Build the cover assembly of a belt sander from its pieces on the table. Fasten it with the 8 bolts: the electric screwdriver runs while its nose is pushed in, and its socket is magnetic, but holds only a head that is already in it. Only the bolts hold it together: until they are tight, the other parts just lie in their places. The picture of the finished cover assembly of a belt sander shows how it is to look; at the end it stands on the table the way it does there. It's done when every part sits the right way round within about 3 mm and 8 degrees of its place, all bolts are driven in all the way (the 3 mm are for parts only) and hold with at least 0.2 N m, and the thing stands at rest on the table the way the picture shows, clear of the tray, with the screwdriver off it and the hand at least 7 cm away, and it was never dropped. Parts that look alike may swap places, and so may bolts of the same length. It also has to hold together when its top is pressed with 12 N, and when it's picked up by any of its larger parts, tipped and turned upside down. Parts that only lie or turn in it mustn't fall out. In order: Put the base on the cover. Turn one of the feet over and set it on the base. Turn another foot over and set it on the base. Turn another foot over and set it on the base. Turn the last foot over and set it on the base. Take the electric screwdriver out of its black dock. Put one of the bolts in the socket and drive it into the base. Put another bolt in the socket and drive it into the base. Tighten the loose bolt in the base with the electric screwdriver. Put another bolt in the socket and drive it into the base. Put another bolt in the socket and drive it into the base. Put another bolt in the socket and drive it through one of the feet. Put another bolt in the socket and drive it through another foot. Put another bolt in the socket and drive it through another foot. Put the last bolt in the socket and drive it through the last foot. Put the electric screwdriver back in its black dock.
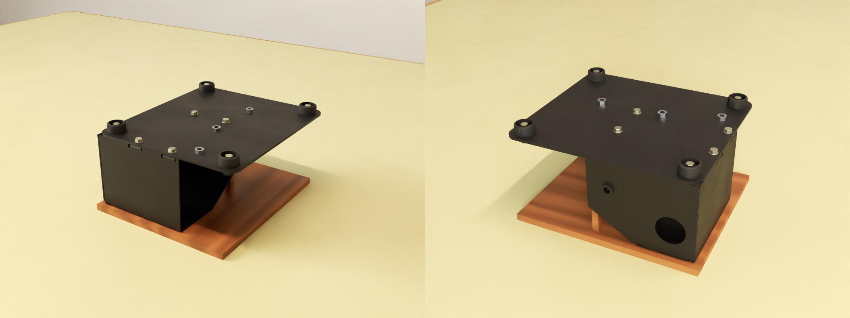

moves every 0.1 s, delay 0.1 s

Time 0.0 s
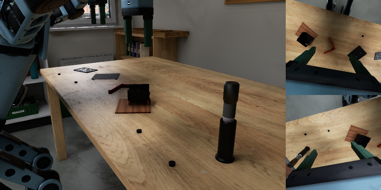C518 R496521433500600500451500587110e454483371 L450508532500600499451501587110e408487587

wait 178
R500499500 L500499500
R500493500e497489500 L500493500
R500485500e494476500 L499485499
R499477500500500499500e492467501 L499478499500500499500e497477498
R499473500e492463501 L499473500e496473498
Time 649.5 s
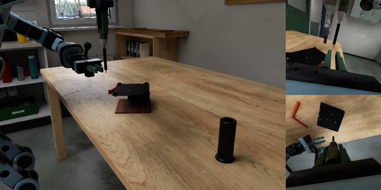C518 R466514470499600500549500413035e461473394 L458550482557501418418499443014e378529583

hold
hold
hold
hold
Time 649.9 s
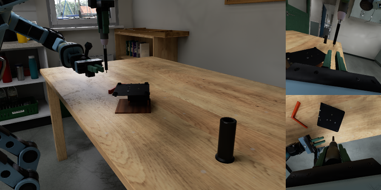C518 R466514469499600500549500413035e461473394 L457550481557501418418500443014e378529583

hold
hold
hold
hold
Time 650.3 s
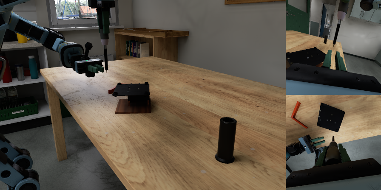C518 R466514469499600500549500413035e461473394 L457550481557501418418500443014e378529583

hold
hold
hold
hold
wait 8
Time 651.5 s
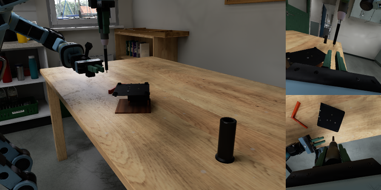C518 R466514469499600500549500413035e461473394 L457550481557501418418500443014e378529583

hold
hold
hold
hold
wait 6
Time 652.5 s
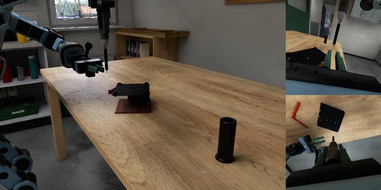C518 R466514469499600500549500413035e461473394 L457550481557501418418500443014e378529583

hold
hold
hold
hold
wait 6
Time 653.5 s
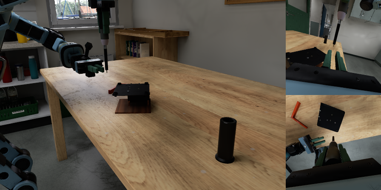C518 R466514469499600500549500413035e461473394 L457550481557501418418500443014e378529583

R501499503
R501499507
R503503515
R506507524
R509513534
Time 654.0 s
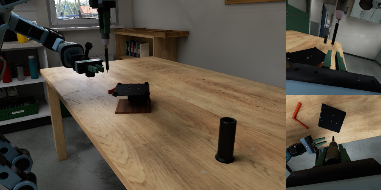C518 R467515474499600500549500413035e463473400 L457550481557501418418500443014e378529583

R511518541501500499500
R511522541
R510523537
R507520527
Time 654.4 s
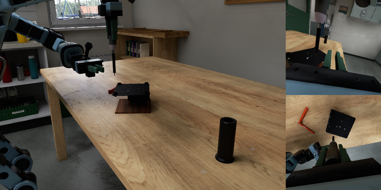C518 R471523491500600500549501413035e467477416 L457550481557501418418500443014e378529583

R504517517500500499500
R502512509
R501507504
R501503502
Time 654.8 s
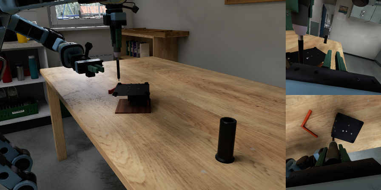C518 R473530498501600500549500413035e468479421 L457550481557501418418500443014e378529583

hold
hold
hold
hold
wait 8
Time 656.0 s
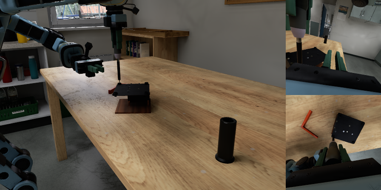C518 R473531498501600500549500413035e468479421 L457550481557501418418500443014e378529583

hold
hold
hold
hold
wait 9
